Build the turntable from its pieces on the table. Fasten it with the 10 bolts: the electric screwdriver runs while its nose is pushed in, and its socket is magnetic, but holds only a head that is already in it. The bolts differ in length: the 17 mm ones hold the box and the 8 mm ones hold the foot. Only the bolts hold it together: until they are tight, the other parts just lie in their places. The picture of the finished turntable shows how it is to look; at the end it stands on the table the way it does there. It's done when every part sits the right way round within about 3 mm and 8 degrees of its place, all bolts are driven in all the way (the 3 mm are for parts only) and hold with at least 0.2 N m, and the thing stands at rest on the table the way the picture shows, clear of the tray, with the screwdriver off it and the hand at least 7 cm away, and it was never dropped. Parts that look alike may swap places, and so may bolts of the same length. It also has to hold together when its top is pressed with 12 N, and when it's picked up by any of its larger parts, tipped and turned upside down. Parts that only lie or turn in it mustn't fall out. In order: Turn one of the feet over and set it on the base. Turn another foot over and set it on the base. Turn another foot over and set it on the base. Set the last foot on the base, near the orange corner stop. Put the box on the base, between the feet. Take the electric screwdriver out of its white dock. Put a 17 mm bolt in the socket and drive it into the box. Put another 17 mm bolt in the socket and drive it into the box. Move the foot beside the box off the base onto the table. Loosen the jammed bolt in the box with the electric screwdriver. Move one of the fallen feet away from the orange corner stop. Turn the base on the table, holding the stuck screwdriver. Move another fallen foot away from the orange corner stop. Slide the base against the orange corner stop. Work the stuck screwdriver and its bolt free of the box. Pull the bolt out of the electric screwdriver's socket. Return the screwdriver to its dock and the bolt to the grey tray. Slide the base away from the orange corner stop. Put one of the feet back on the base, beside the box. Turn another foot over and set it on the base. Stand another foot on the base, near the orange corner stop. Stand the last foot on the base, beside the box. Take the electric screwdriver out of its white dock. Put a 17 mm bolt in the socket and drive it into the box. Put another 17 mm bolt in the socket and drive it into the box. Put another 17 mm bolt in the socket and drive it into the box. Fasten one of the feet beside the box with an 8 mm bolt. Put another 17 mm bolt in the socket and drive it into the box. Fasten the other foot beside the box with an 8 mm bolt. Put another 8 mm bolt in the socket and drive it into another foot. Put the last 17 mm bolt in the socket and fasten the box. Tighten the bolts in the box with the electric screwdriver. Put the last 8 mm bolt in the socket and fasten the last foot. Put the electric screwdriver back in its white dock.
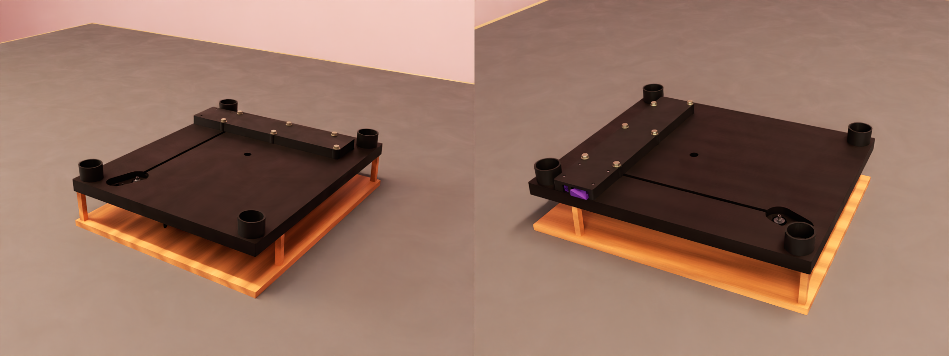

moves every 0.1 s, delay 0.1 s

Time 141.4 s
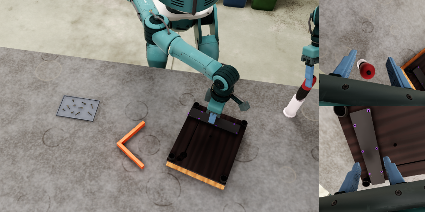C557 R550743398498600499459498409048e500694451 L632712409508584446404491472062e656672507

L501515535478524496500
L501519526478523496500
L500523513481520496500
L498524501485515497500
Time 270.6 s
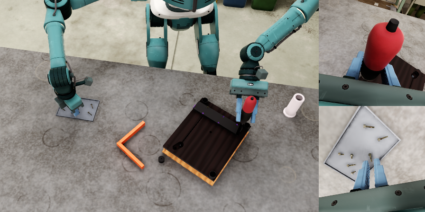C557 R421761411503600499568498427011e410697484 L570721375488550414401501514034e629676472

L499502501
hold
hold
hold
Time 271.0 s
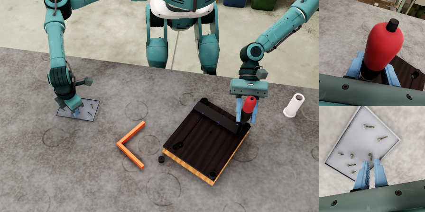C557 R421761411503600499568498427011e410697484 L570721375488550414401501514034e629676472

hold
hold
hold
hold
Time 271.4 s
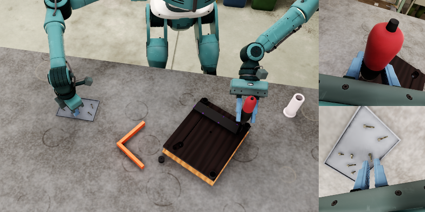C557 R421761411503600499568498427011e410697484 L570721375488550414401501514034e629676472

hold
hold
hold
hold
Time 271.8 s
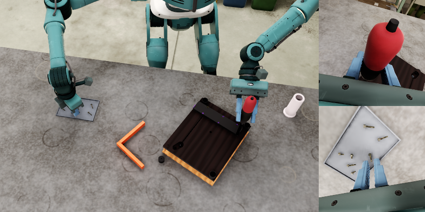C557 R421761411503600499568498427011e410697484 L570721375488550414401501514034e629676472

hold
hold
hold
hold
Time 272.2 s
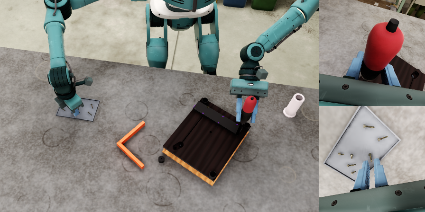C557 R421761411503600499568498427011e410697484 L570721375488550414401501514034e629676472

hold
hold
hold
hold
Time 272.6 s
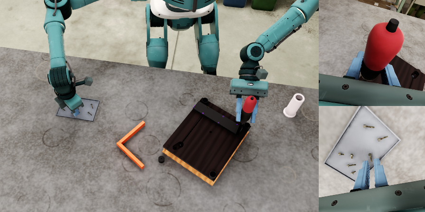C557 R421761411503600499568497427011e410697484 L570721375488550414401501514034e629676472

hold
hold
hold
hold
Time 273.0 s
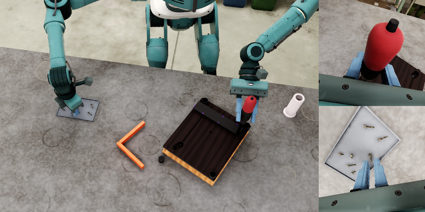C557 R421761411503600499568497427011e410697484 L570721375488550414401501514034e629676472

hold
hold
hold
hold
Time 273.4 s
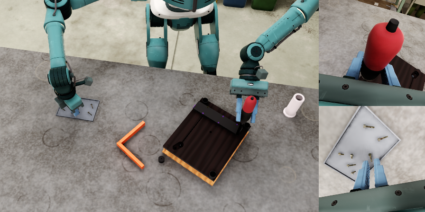C557 R421761411503600499568498427011e410697484 L570721375488550414401501514034e629676472

hold
hold
hold
hold
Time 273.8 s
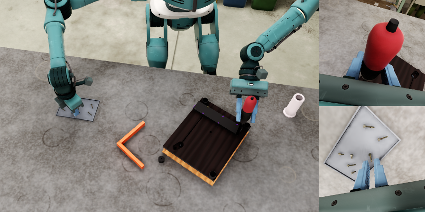C557 R421761411503600499568497427011e410697484 L570721375488550414401501514034e629676472

hold
hold
hold
hold
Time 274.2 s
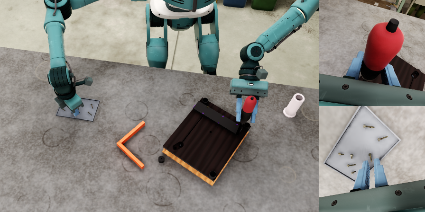C557 R421761411503600499568497427011e410697484 L570721375488550414401501514034e629676472

hold
hold
hold
hold
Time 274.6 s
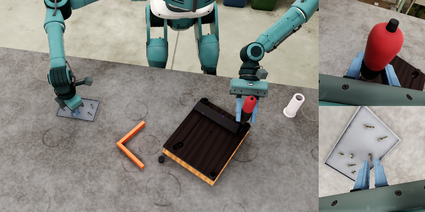C557 R421761411503600499568497427011e410697484 L570721375488550414401501514034e629676472

hold
hold
hold
hold
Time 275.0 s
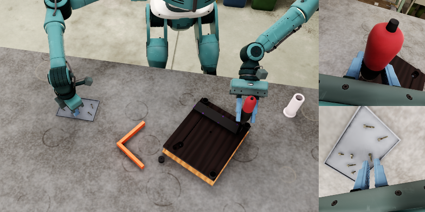C557 R421761411503600499568497427011e410697484 L570721375488550414401501514034e629676472

hold
hold
hold
hold
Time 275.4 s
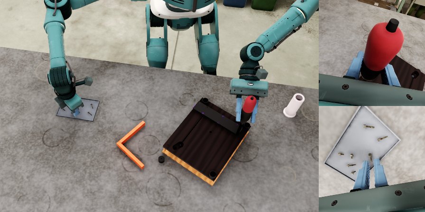C557 R421761411503600499568497427011e410697484 L570721375488550414401501514034e629676472

hold
hold
hold
hold
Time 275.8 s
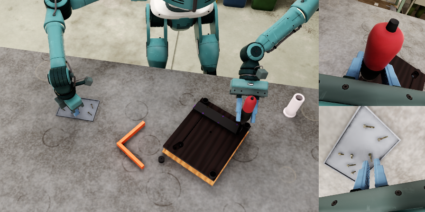C557 R421761411503600499568497427011e410697484 L570721375488550414401501514034e629676472

hold
hold
hold
hold
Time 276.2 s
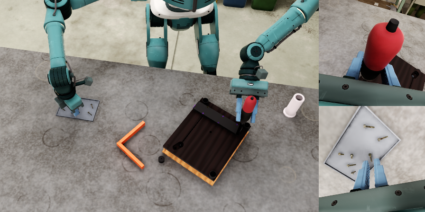C557 R421761411503600499568497427011e410697484 L570721375488550414401501514034e629676472

hold
hold
hold
hold
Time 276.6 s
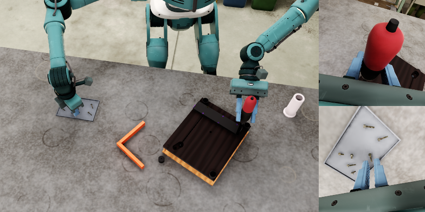C557 R421761411503600499568497427011e410697484 L570721375488551415401501514034e629676472

hold
hold
hold
hold
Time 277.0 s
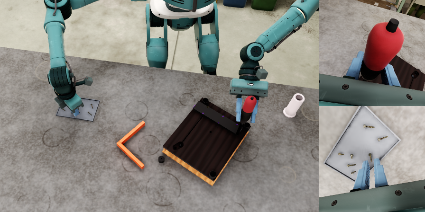C557 R421761411503600499568497427011e410697484 L570721375488551415401501514034e629676472

hold
hold
hold
R503499499500501499500
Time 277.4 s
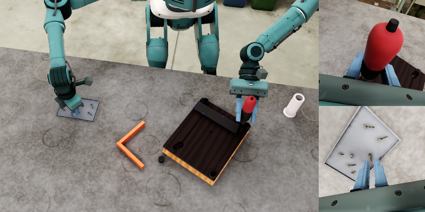C557 R421761411503600499568497427011e410697484 L570721375488550414401501514034e629676472

R513497497500504497500
R526494495500507495500
R539491492500510493500
R546489491501513492500
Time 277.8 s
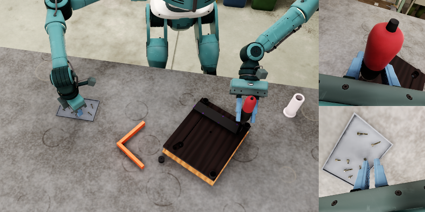C557 R429759409508600498562494422011e412697481 L570721375488550414401501514034e629676472

R550488491501515491500
R551489491501515490500
R552489490500514490500
R552488490500514490500e511497487
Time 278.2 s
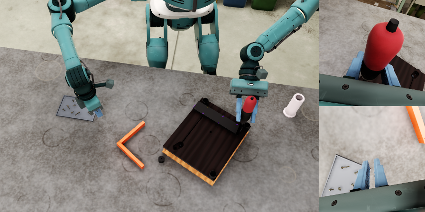C557 R451754405521598497542488410011e416697475 L570721375488550414401501514034e629676472

R550488489500514490500
R549489488501514490500
R551489488501515490500
R552489487500515490500
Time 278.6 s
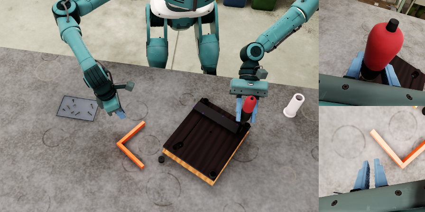C557 R470750401532594492523484404011e421697471 L570721375488550414401501514034e629675472

R552493488500515490500e516499486
R551496489500515490500
R551497489500515490500
R552498488501515490500
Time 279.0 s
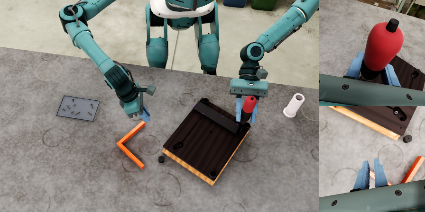C557 R496746396544588483495483402011e430697463 L570721375488550414401501514034e629675472

R552497487500515490500
R551497487500515490500e523500486
R549498489500515490500
R550499489500515490500
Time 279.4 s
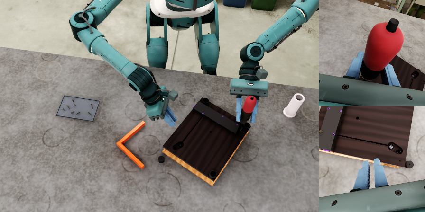C557 R519745390551581473470487405011e441698456 L570721375488550414401501514034e629675472

R551500488500515490500
R551500487500514490500
R549501487500514491500
R543503488500513492500
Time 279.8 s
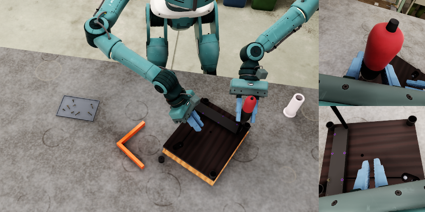C557 R542745385556574461449494414011e455699450 L570721375488551414401501514034e629675472

R532506489500509494500e528501493
R522511490500505497500
R514513490
R509513492
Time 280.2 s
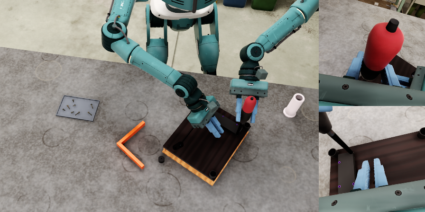C557 R556749380556570455439498421011e466701448 L570721375488551415401501514034e629676472

R504511495
R501507498
R499506499
R499506500
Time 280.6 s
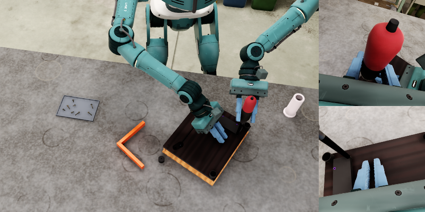C557 R558753379556570455439498421011e469704448 L570721375488551415401501514034e629676472

hold
hold
R499506500
hold
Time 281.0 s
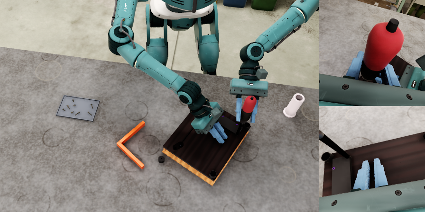C557 R558753378556569455439498421011e468704448 L570721375488550414401501514034e629676472

hold
hold
hold
hold
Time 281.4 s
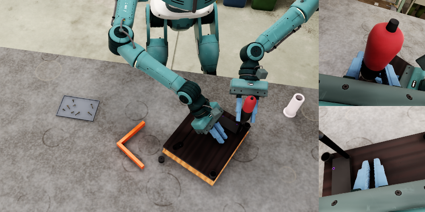C557 R558753378556569455439498421011e468704448 L570721375488551414401501514034e629676472

hold
hold
hold
hold
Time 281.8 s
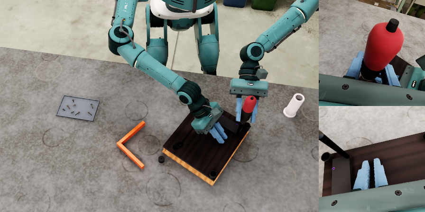C557 R558753378556569455439498421011e468704448 L570721375488550414401501514034e629676472

hold
hold
hold
hold
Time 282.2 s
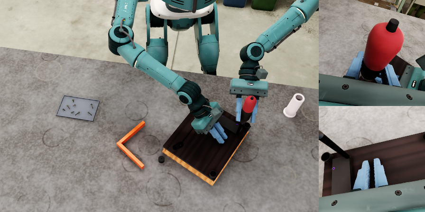C557 R558753378556569455439498421011e468704448 L570721375488550414401501514034e629676472

hold
hold
hold
hold
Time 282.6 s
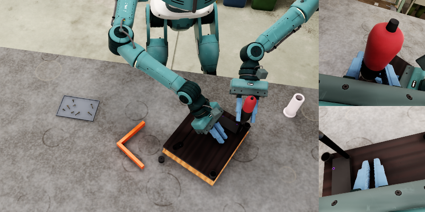C557 R558753378556569455439498421011e468704448 L570721375488551415401501514034e629676472

hold
hold
hold
hold
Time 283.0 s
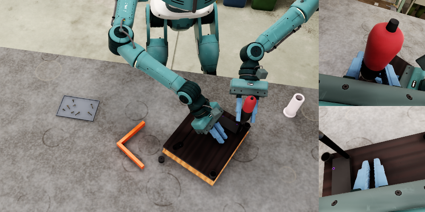C557 R558753378556569455439498421011e468704448 L570721375488551414401501514034e629676472

hold
hold
hold
hold
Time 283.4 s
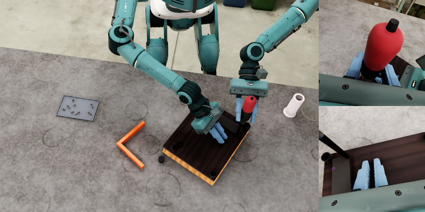C557 R558753378556569455439498421011e468704448 L570721375488551414401501514034e629676472

hold
hold
hold
hold
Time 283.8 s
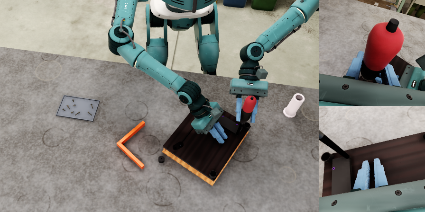C557 R558753378556569455439498421011e468704448 L570721375488551415401501514034e629676472

hold
hold
hold
hold
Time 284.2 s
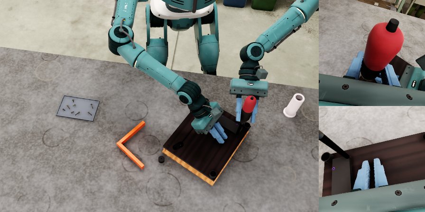C557 R558753378556569455439498421011e468704448 L570721375488550414401501514034e629676472

hold
hold
hold
hold
